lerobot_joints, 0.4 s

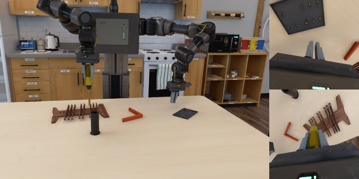R joints 108 10 -114 100 -67 14 5, 509 -82 243, 0 0 -100, -11 -99 0, 29. L joints 88 63 -122 116 -56 -8 -15, 367 397 72, -6 -11 -99, 45 -89 8, 8. Torso joints 777. Base. Camera 1677 187 503, -96 -2 -27, -3 100 2
{"right_j1.pos": 108.0, "right_j2.pos": 9.8, "right_j3.pos": -113.5, "right_j4.pos": 99.5, "right_j5.pos": -67.3, "right_j6.pos": 14.0, "right_j7.pos": 5.5, "right_grip.pos": 26, "left_j1.pos": 87.6, "left_j2.pos": 63.4, "left_j3.pos": -122.2, "left_j4.pos": 115.9, "left_j5.pos": -56.0, "left_j6.pos": -8.3, "left_j7.pos": -15.5, "left_grip.pos": 7, "t1.pos": 776.9, "forward.pos": 0.0, "left.pos": 0.0, "turn_left.pos": 0.0}

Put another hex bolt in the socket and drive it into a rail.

{"right_j1.pos": 108.8, "right_j2.pos": 5.9, "right_j3.pos": -113.3, "right_j4.pos": 90.9, "right_j5.pos": -68.6, "right_j6.pos": 18.5, "right_j7.pos": 3.6, "right_grip.pos": 0, "left_j1.pos": 83.8, "left_j2.pos": 70.0, "left_j3.pos": -121.4, "left_j4.pos": 113.8, "left_j5.pos": -55.9, "left_j6.pos": -15.3, "left_j7.pos": -4.0, "left_grip.pos": 8, "t1.pos": 771.4, "forward.pos": -0.2, "left.pos": 0.0, "turn_left.pos": 0.0}
